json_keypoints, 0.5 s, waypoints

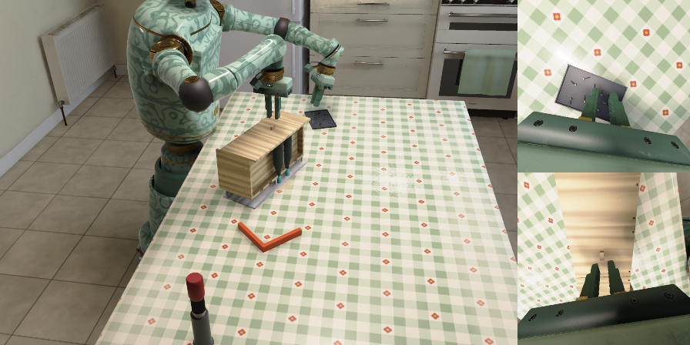R 424 -269 984, 0 0 -100, -98 22 0, 16. L 511 163 830, -26 -17 -95, -48 88 -2, 20. Base. Camera 699 -1741 1723, -18 82 -54, 98 19 -4
{"right": {"points": [424.6, -268.6, 1104.0, 441.7, -272.8, 983.9, 406.7, -264.9, 984.0]}, "left": {"points": [542.9, 182.6, 943.5, 501.8, 180.1, 829.1, 520.8, 145.0, 830.0]}, "base": [0.0, 0.0, 0.000]}

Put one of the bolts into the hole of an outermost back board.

{"right": {"points": [428.1, -200.6, 1107.6, 442.4, -190.3, 987.5, 412.7, -210.5, 987.6]}, "left": {"points": [553.3, 168.7, 913.4, 507.8, 162.0, 800.8, 530.5, 129.0, 800.7]}, "base": [0.0, 0.4, 0.000]}
